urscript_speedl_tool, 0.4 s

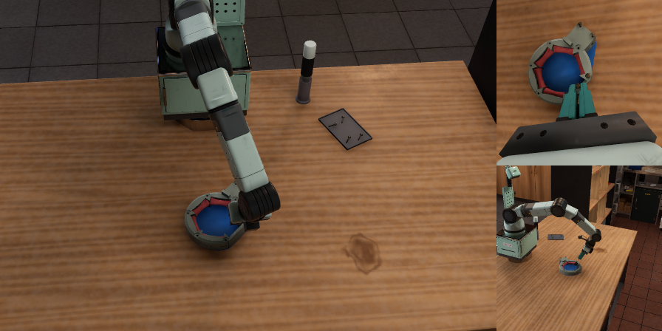R 37 1339 1004, -14 88 45, 97 4 24, 8. Camera 1429, 3 75 66, 100 -4 0

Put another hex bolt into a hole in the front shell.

speedl(in_tool([-0.077, -0.093, 0.008, -0.01, 0.24, -0.13]), a=5)
rq_move(255)
